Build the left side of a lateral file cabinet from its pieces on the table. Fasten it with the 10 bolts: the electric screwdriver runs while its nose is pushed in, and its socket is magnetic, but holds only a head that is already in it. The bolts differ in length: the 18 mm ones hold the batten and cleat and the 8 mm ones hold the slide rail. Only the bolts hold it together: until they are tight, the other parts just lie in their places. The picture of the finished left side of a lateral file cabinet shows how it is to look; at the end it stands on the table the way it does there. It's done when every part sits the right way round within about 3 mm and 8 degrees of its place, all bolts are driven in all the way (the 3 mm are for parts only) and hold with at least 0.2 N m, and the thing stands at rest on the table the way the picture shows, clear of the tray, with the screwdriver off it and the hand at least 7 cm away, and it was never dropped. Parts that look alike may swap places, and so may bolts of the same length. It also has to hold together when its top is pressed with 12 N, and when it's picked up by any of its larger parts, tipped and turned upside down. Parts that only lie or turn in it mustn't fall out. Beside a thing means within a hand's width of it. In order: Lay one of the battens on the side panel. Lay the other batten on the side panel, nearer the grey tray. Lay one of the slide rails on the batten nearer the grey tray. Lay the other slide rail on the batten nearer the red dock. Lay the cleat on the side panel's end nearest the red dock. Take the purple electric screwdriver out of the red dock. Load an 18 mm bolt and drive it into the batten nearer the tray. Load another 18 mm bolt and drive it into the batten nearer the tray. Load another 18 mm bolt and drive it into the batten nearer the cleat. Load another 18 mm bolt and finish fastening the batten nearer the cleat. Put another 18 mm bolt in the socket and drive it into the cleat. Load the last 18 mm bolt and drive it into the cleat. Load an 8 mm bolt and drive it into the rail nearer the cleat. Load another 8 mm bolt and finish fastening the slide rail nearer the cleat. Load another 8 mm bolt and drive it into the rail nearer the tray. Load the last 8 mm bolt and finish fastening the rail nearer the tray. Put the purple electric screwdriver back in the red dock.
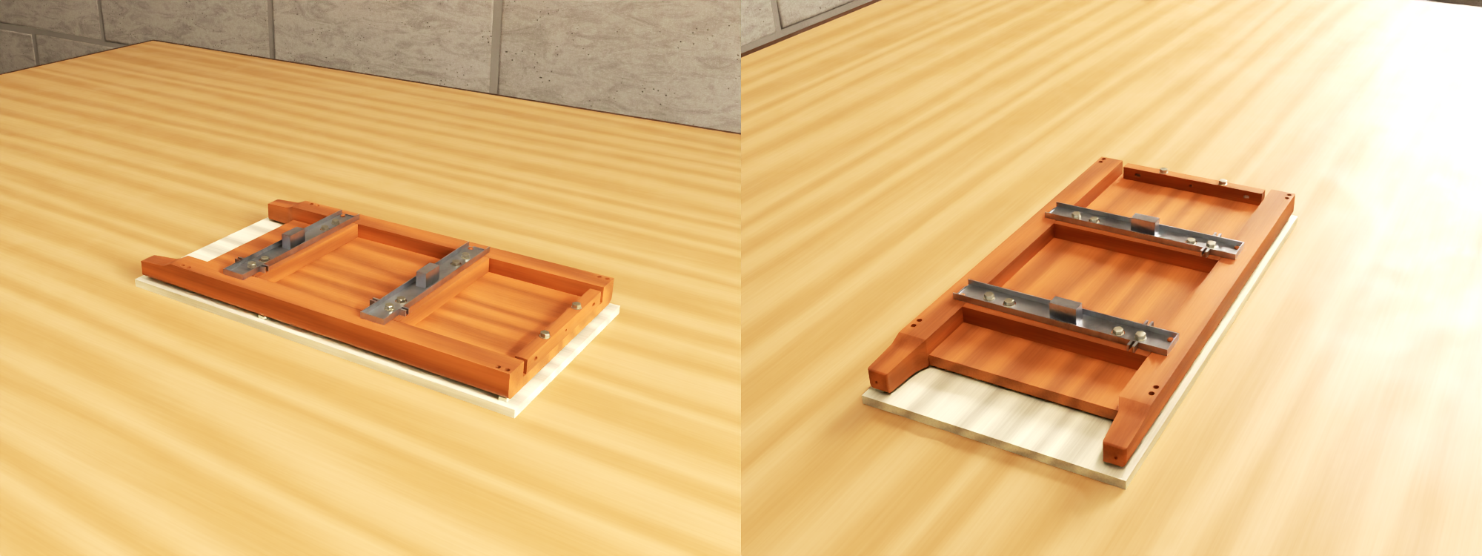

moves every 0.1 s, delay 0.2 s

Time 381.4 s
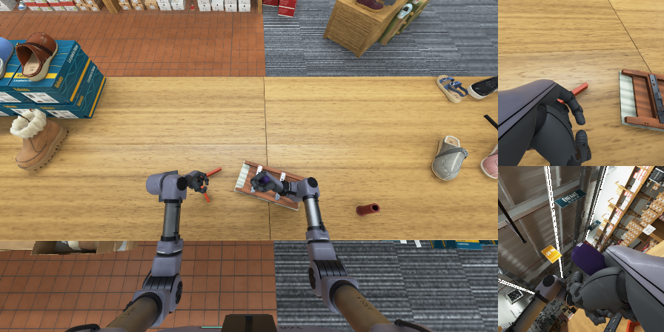C569 R497668290414484452460465585000t535564603i521539566m505538566r489534563l474531560e554651221 L448698299558577473517457411000t516465608i522442609m505457574r489460566l473462560e435653210 E500569

R505498496503500503500 L463512490502472519500
R503495499 L464513491500471519500
R501492500 L465513491498472519500
R500489500 L464514492496471519500
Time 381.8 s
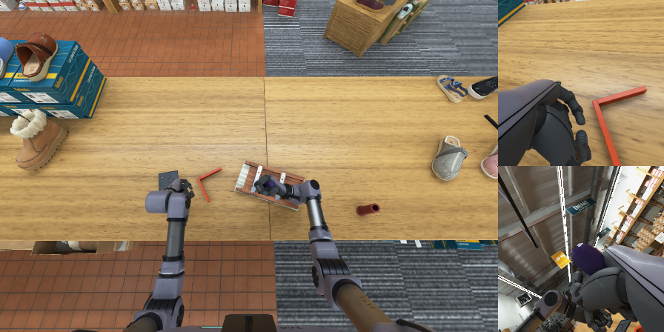C569 R501668287415480451463456582000t535564603i521539566m505538566r489534563l474531560e556651222 L430702296541591499561472426000t516465608i522442610m505457574r489460566l473462560e439653197 E500569

R498485500r499507490 L465515494494472518500
R494480501 L467516495493473517500
R489475503501499501500 L472516496493478514500
R483470504502499501500 L479516498495486509500
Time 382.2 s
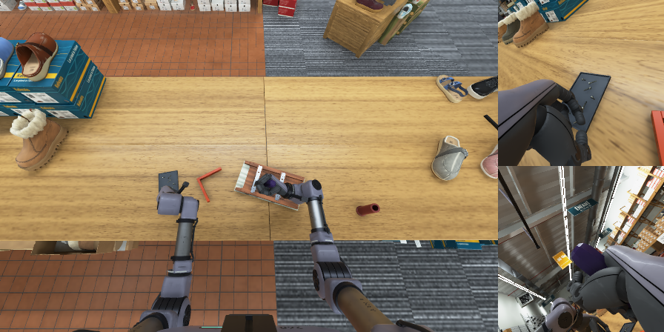C569 R501664287415480451463456582000t535564603i521539566m505538566r489534563l474531560e556652219 L414708292515599506591489460000t516465608i522442610m505457574r489460566l473462560e443653199 E500569

R479469506502499501500 L487512499498494504500
R479472505502498501500 L493507499
R481476505503498501500 L498504500
R486483505
